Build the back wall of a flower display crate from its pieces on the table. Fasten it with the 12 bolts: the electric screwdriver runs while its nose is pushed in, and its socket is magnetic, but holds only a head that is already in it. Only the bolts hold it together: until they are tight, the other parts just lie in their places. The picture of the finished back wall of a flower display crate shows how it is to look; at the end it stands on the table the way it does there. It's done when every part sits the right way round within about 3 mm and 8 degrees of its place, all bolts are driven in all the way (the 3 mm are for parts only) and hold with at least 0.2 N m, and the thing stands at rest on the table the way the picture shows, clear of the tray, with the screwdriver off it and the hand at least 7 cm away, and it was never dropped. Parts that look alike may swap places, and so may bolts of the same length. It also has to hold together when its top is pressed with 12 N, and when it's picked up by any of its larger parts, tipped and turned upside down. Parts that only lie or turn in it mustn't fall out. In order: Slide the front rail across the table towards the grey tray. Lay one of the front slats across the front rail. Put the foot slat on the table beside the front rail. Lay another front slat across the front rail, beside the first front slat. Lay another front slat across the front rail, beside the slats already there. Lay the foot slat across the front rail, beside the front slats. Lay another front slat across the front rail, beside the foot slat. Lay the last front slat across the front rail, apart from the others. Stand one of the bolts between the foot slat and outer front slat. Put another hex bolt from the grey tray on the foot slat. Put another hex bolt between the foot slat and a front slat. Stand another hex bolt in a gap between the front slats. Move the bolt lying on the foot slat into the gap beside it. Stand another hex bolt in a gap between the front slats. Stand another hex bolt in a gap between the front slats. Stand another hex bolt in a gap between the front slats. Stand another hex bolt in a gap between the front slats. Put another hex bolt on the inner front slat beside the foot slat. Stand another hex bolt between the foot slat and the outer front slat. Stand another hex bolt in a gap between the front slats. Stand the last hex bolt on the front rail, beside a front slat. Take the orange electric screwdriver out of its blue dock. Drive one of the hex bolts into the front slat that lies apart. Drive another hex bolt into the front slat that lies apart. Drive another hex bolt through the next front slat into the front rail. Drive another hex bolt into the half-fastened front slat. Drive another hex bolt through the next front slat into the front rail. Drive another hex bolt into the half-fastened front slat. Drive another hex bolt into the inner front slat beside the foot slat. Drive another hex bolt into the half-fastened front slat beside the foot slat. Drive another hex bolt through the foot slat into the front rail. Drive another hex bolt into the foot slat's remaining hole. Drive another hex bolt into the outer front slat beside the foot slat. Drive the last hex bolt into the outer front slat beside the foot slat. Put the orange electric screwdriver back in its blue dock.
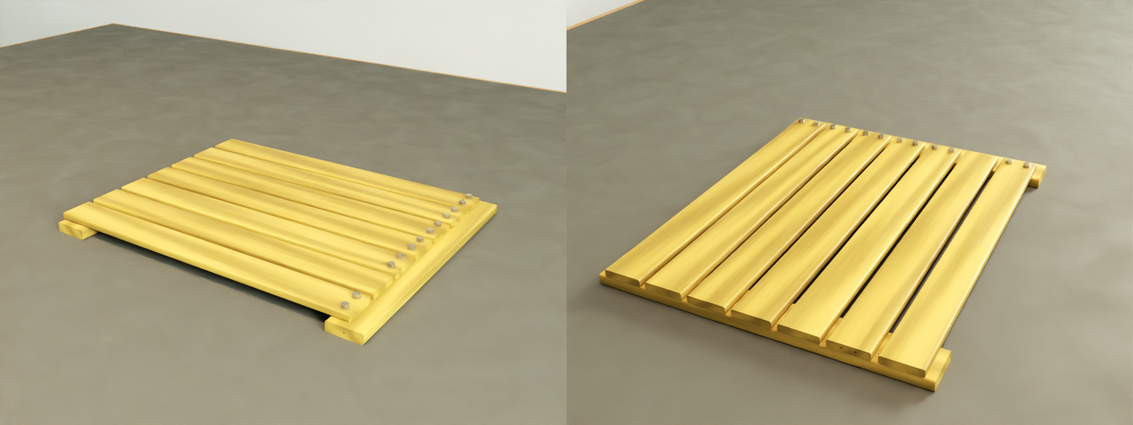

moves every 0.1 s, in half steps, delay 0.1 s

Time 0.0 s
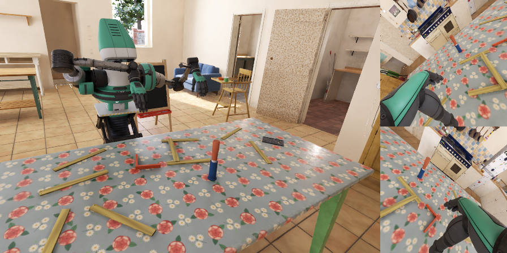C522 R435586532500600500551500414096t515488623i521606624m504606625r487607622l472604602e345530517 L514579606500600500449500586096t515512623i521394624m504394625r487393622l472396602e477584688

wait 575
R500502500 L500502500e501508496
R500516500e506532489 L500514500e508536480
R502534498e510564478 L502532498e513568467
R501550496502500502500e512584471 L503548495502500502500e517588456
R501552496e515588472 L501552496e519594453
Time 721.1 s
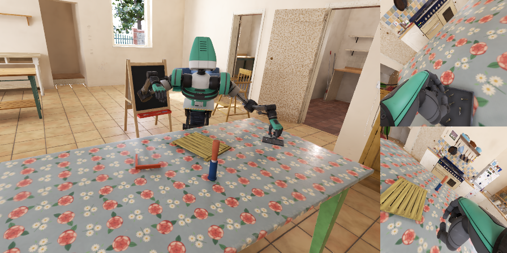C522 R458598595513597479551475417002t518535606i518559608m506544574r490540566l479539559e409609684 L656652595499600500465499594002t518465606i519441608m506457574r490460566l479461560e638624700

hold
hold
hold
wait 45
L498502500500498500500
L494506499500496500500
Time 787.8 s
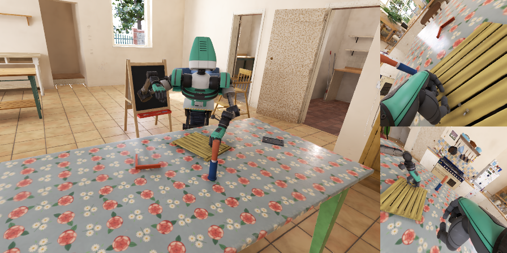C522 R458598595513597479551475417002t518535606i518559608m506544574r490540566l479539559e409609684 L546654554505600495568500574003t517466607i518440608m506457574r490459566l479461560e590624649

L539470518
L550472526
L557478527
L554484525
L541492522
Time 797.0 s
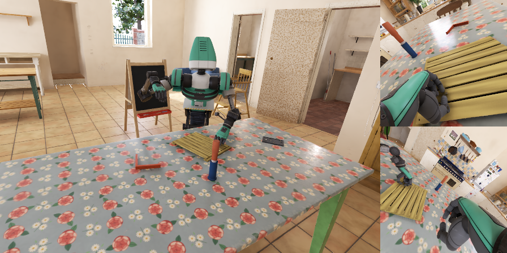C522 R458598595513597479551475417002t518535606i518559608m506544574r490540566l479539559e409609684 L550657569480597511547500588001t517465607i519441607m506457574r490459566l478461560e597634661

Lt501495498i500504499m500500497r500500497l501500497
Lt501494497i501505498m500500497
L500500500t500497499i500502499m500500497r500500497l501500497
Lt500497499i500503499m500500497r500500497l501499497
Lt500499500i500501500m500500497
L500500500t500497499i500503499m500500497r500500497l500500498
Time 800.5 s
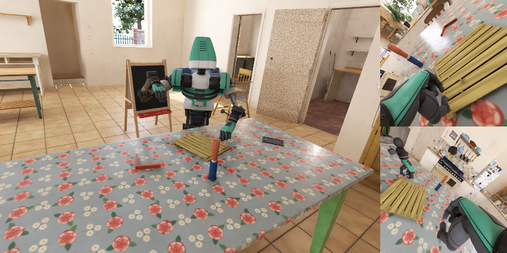C522 R458598595513597479551475417002t518535606i518559608m506544574r490540566l479539559e409609684 L563647563504600496566501575002t518465607i518440608m506456574r490460566l479461559e603627656

hold
hold
hold
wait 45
L496502503500496502500
L493502504503492504500
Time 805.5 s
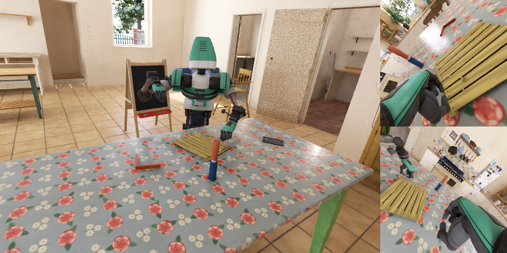C522 R458598595513597479551475417002t518535606i518559608m506544574r490540566l479539559e409609684 L564647563505600495567501574002t518465607i518440608m506456574r490460566l479461559e604627656

L485504505506486507500
L479508508506482511500
L474512512509476514500
L468514513510472516500
L466514513510470518500
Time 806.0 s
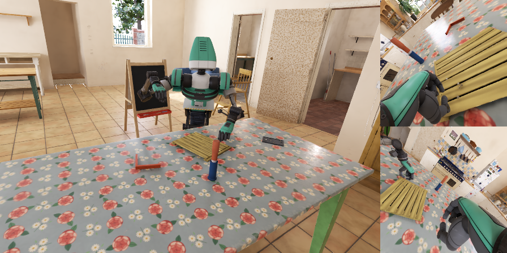C522 R458598595513597479551475417002t518535606i518559608m506544574r490540566l479539559e409609684 L558649565496600501554501584002t518465607i518440608m506456574r490460566l479461559e601629657

L468512513510470518500
L472510512509474514500
L476510511508480511500
L483506508506486509500
L491504504503492505500
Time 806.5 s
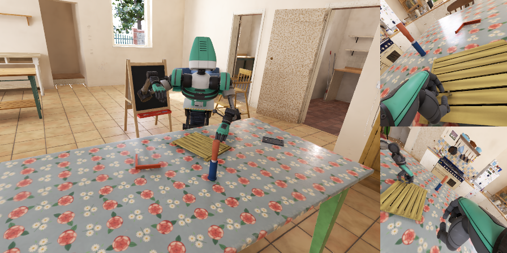C522 R458598595513597479551475417002t518535606i518559608m506544574r490540566l479539559e409609684 L550652568481598507533500594002t518465607i518440608m506456574r490460566l479461559e596634661

L496502503500496502500
hold
L500498500500500500500
hold
hold
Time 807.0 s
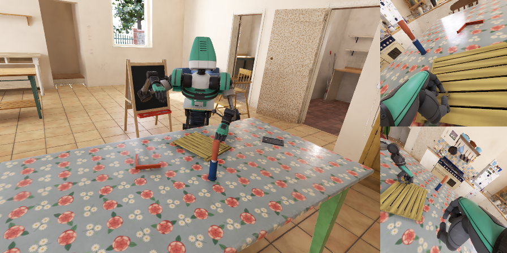C522 R458598595513597479551475417002t518535606i518559608m506544574r490540566l479539559e409609684 L549652568479598507530500595002t518465607i518440608m506456574r490460566l479461559e596635661

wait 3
L500504500
L500508500
L498514502
L498518500
L500518500
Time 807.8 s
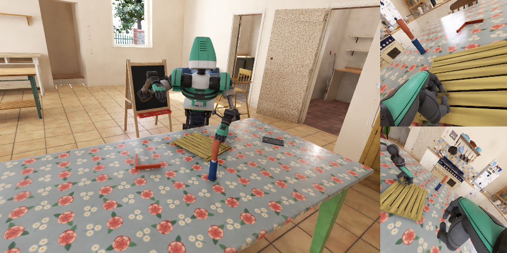C522 R458598595513597479551475417002t518535606i518559608m506544574r490540566l479539559e409609684 L549655569479598507530500595002t518465607i518440608m506456574r490460566l479461559e595636662

L500514500
L500510500
L500506500
hold
L500504502
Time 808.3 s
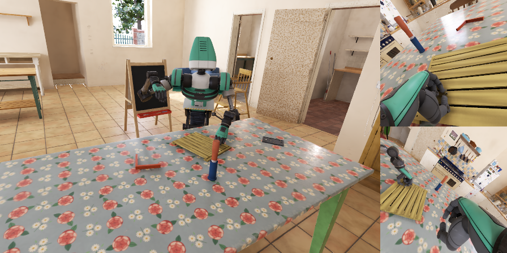C522 R458598595513597479551475417002t518535606i518559608m506544574r490540566l479539559e409609684 L549657568479598507530500595001t518465607i518441608m506456574r490460566l478461559e595636663

hold
hold
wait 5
Li500501500
L500500500
Lt500497498i501503498m500500499r500500498l500500499
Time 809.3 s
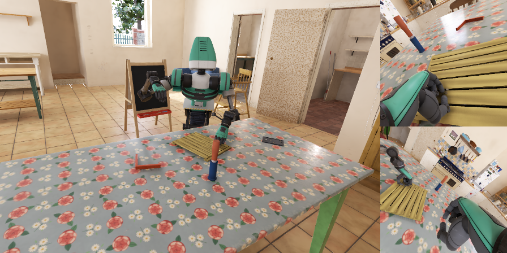C522 R458598595513597479551475417002t518535606i518559608m506544574r490540566l479539559e409609684 L549658568479598507530500595001t518465606i518441608m506456574r490460566l479461559e595637663

Lt500495497i501505497m501500497r500500497l501500497
Lt500494497i501505497r500500497
L500500500i500504499m500500497r500500497l501499497
Li500502500m500500497r500500497l501499498
Lt500498500i500502500m500500497r500500497l500500498
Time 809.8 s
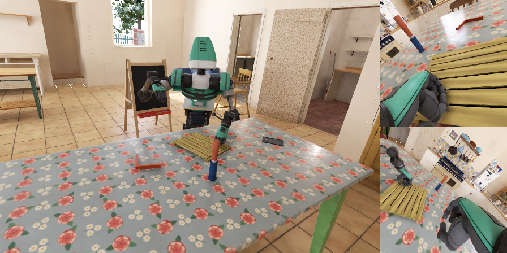C522 R458598595513597479551475417002t518535606i518559608m506544574r490540566l479539559e409609684 L549658568479598507530500595000t518459603i519447605m507456571r490460563l479461556e595637663

Lt500500501i500500501m500500497r500500497l500500498
Lm500500497
Lt500499500i500500501r500499499l500499499
Lt500500501i500499502r500499499
Lt500502502i499498503m500500502r500499501l500500501
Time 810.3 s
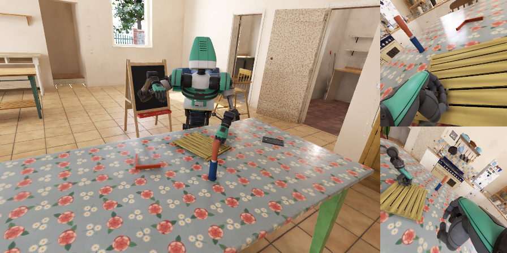C522 R458598595513597479551475417002t518535606i518559608m506544574r490540566l479539559e409609684 L549658568479598507530500595000t518460604i519448605m507456566r490459559l479460553e595637663

Li499498502m500500504r500500503l500500503
Li499497502m500500505r500501504l500501504
Lt500501500i499496502m500500503
Lt500496500i500502502m500500505r500501504l500501504
L500502500t500498499i500500501m500500503l500500502
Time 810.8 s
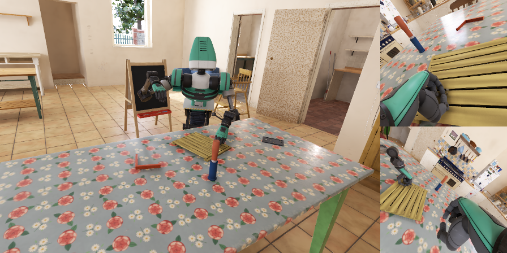C522 R458598595513597479551475417002t518535606i518559608m506544574r490540566l479539559e409609684 L549657568479598507530500595000t518461606i519446606m507456571r490460563l479461557e595637663

Lt500496498i500502499m499500500r500499500l500499500
L500502502t501494496i501503498m500500497r500500497l500500497
Lt501495497l501500497
Lm500500497r500500497l501500498
L500500500t501498499i500501500m500500497r500500497l500500498
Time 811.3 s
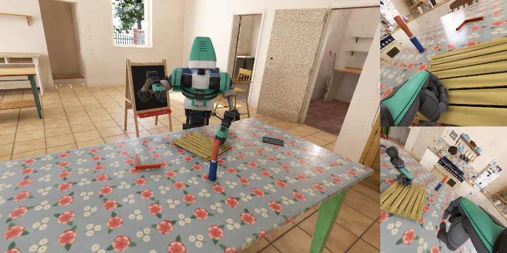C522 R458598595513597479551475417002t518535606i518559608m506544574r490540566l479539559e409609684 L549657568479598507530500595000t518459605i520448606m506456571r491460563l479461557e595637663

Lt500498499m500500497l500500498
Lm500500497r499499498l500499498
Lt500497499i500502500l500499499
Li500503499m500499498r500499499l500499499
Lt501496498m500499498r500499498l500499499
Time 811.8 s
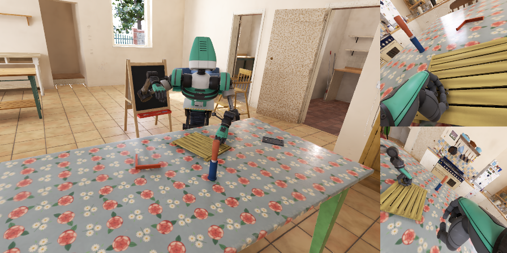C522 R458598595513597479551475417002t518535606i518559608m506544574r490540566l479539559e409609684 L549657568479598507530500595000t518459605i520448606m506456566r490459559l479460554e595637663

Lt501495498i500504499l500500498
L500498500t501497498i501502499m500501500r500500499l500500499
L500496500t500501500i499498501m500500502r500500503l500500502
L500492500t500505501i499494502m500499506r500501504l501501506
L500486500t500506501i499493501m500501509l500502506
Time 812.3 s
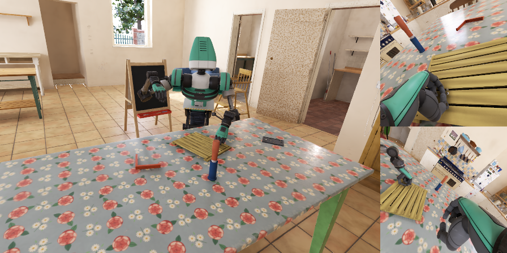C522 R458598595513597479551475417002t518535606i518559608m506544574r490540566l479539559e409609684 L549657568479598507530500595000t518459605i519447606m506456565r490459558l479459553e595637663

L504480499500504500500m500501507r500502504l500500503
L510476498497508496500l500500502
L515476495494512493500r500500502
L519476492494518489500r500500502
L526480488493524485500
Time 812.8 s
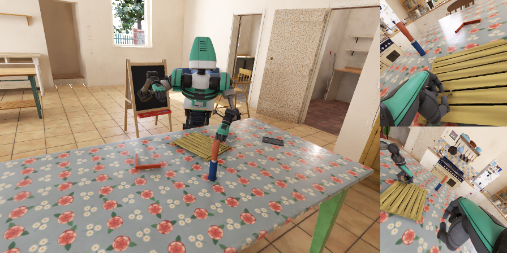C522 R458598595513597479551475417002t518535606i518559608m506544574r490540566l479539559e409609684 L551652568482598506536501593002t518465606i519440608m506457574r490461564l479460559e597635661

L530484486491528486500r500499502
L532488487490528484500r500499501
L532486487490528484500
L529488490491526486500
L525490491491522488500
